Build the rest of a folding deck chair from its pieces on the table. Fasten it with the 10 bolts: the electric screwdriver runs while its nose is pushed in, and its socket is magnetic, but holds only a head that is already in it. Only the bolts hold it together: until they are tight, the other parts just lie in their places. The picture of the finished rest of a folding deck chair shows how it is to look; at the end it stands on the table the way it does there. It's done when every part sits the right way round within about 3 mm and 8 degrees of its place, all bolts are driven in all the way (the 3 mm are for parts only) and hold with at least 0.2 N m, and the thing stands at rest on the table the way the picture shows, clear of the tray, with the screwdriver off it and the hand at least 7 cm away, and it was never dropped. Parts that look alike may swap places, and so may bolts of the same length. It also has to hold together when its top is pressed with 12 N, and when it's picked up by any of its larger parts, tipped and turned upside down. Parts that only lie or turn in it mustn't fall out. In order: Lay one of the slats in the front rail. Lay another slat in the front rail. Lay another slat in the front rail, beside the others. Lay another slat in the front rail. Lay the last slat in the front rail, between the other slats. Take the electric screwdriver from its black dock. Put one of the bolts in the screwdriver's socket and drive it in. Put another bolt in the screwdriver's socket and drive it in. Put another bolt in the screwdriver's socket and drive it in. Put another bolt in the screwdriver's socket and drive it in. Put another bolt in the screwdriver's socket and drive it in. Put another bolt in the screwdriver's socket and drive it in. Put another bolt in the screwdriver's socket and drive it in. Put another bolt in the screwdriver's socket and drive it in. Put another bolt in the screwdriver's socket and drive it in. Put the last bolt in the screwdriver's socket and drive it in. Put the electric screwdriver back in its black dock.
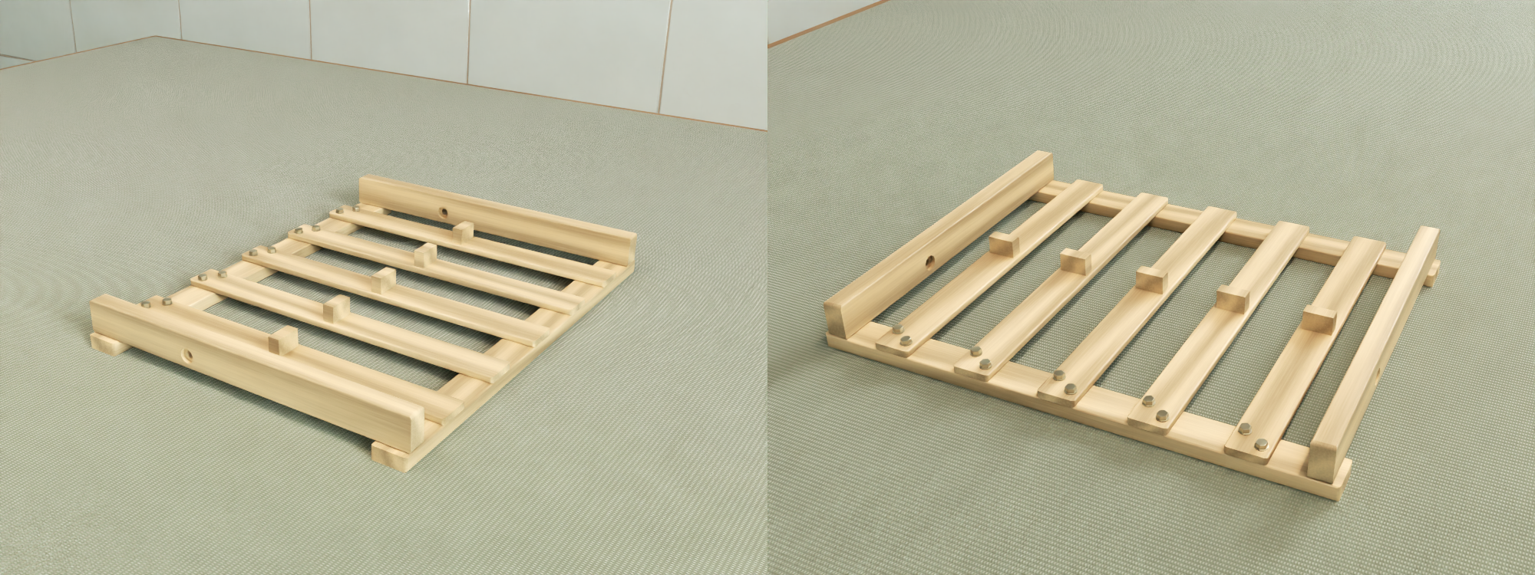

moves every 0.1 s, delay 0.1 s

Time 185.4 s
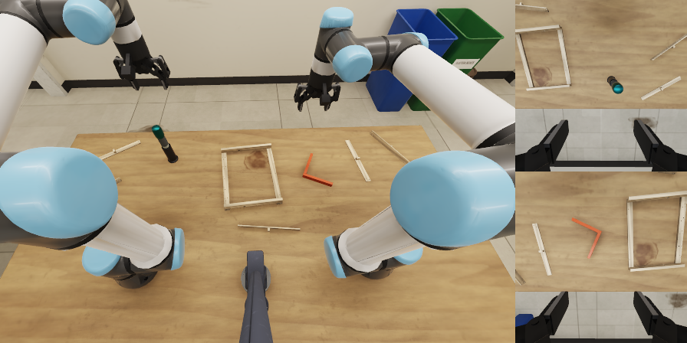C558 R548638403500600500400500496086 L412615403500600500400500496085

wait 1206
R498502497 L497502499499499500500
R494507490 L491507496497498500500
R490512481501501500500 L483514492495497500500
R487515472502501500500 L475520490493496499500
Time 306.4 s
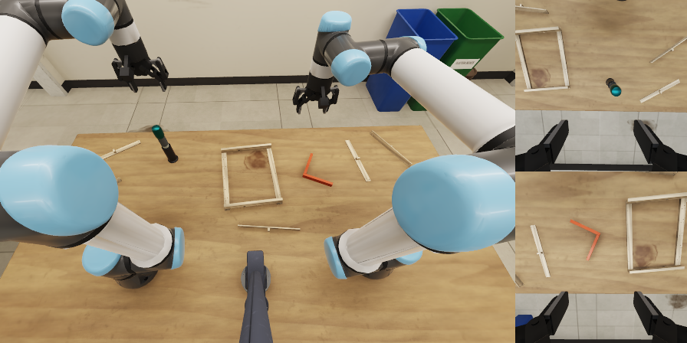C558 R546641399500600500400500497086 L408618401501600496400500494085

R485520465502501500460 L469525488491494499460
R482525461502501500460 L466528487489493499460
R481527459502501500460 L466528486489493499460
R482525458503501500472 L464529485489493499469
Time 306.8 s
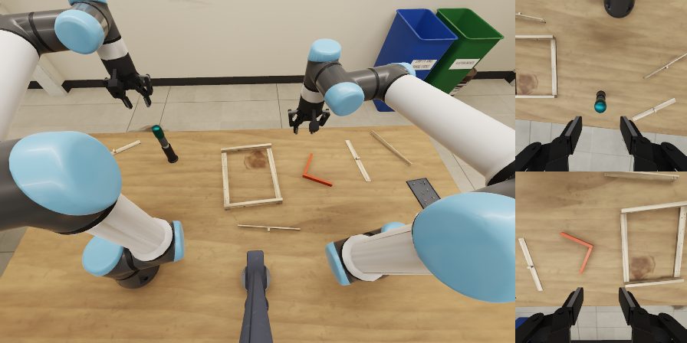C558 R539650385501600503400501498044 L396629396503598483401501485043

R482524457503501501500 L463530483489493498500
R483525458502501501500 L465529484490494498500
R483526457502501500500 L465528485490494498500
R483527456502501500500 L463529485489493498500
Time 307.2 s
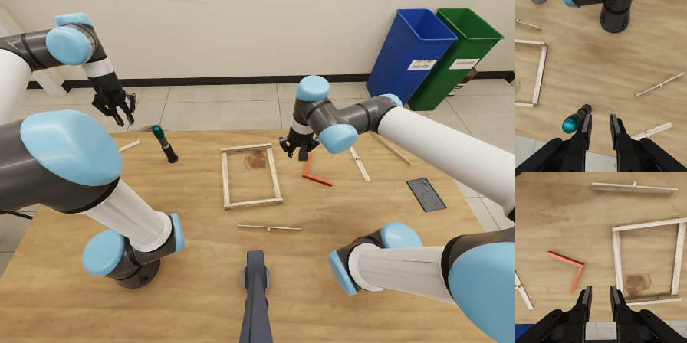C558 R532661366501600506400501500027 L381641389509594469403501475027

R483526457502501501500 L462529486489493498500
R482524458502501501500 L463529486489493497500
R480523458502501500500 L463529486489493497500
R480525458501501500500 L463528487490493497500
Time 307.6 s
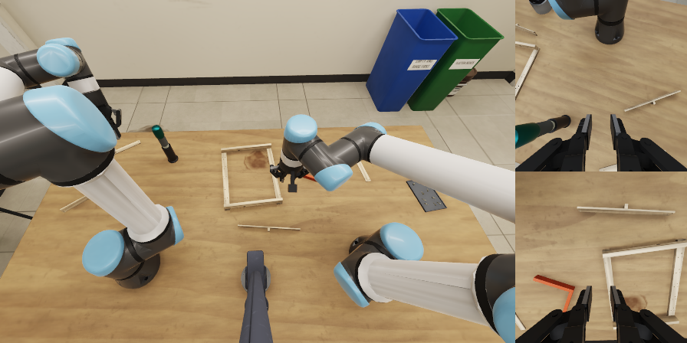C558 R524672348501599510400501502027 L364654383518587455407501464027

R479527456501501501500 L462529487490494496500
R479527456502501501500 L462530486490494496500
R481525459502501501500 L464529486490493496500
R482522461501501501500 L465528486490493496500
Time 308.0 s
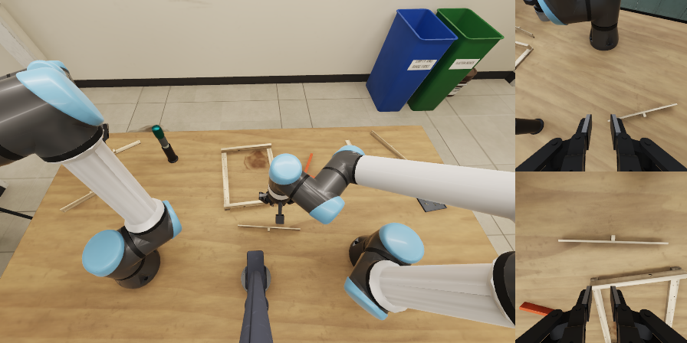C558 R515683329501599514400501504027 L348667377529578445411501455027

R484521463501501500500 L463529485490493495500
R488520471 L463529485491494495500
R492519478500500501500 L462530485491494495500
R496516487500500501500 L462529486491494494500
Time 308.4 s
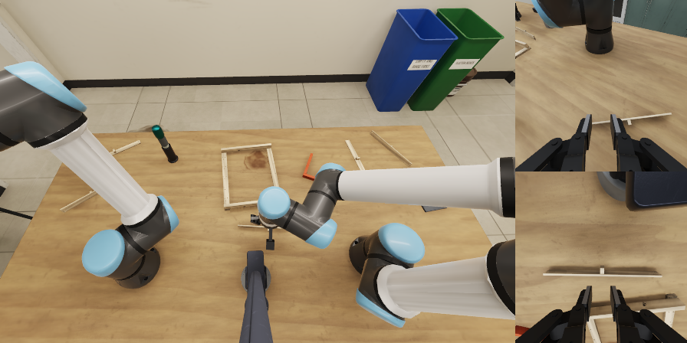C558 R509692314502599516400502505027 L332679370541567438416501446027

R498511494 L465529487491494494500
R499505499 L471532488492494495500
L480532490494496497500
L488531494497498498500
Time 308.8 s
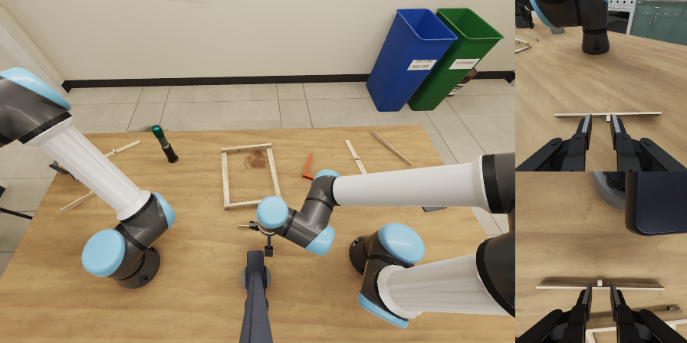C558 R508696312502599516400501505027 L318693364552556435422500438027

L495525499
L498519500500500500500
L500511500
L500505500
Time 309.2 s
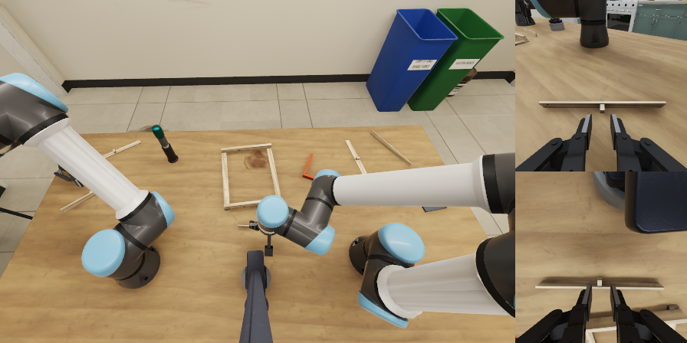C558 R508696312501599516400501505027 L316702364554553435422500437027

L500501500
hold
hold
hold
hold
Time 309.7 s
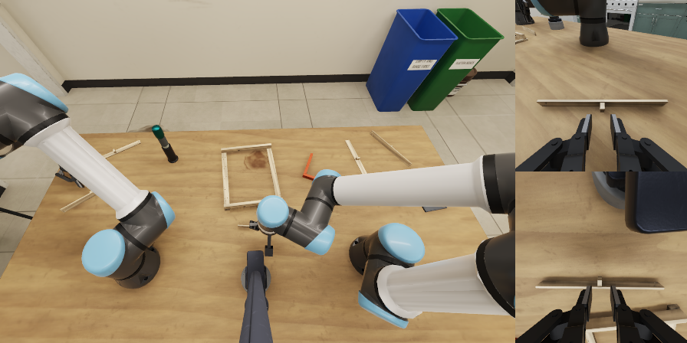C558 R508696312501599516400501505027 L316703363553554435422500437027

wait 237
R500503500 L501501498
R500509501 L505505493
R501513502 L507508490
R501513502 L506507491
